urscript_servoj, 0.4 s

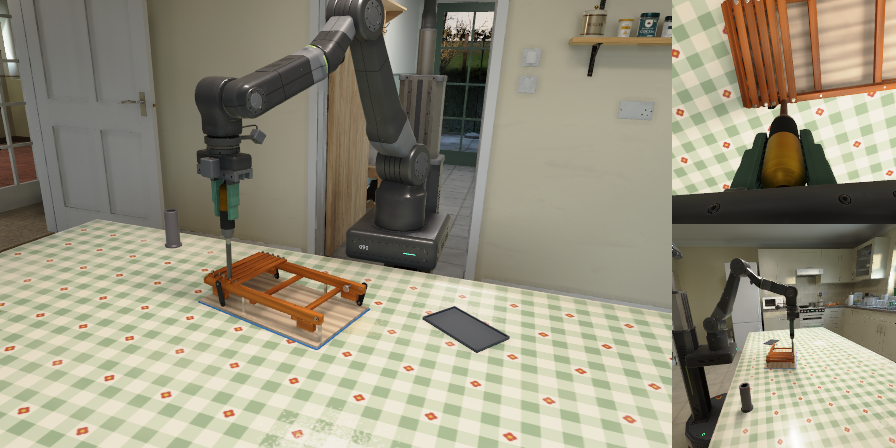R joints 19 41 68 0 71 -3, 582 -246 220, 0 0 -100, 28 96 0, 29. Torso joints 432. Base. Camera 1383 274 504, -90 -32 -31, -34 94 3
servoj([0.3283, 0.7221, 1.1796, -0.0003, 1.2375, -0.0463])
rq_move(187)
set_torso([0.432])
set_base([0.000, 0.000, 0.0000])

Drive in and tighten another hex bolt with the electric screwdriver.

servoj([0.3277, 0.7265, 1.1794, -0.0015, 1.2349, -0.0452])
rq_move(210)
set_base([0.000, 0.000, -0.0001])
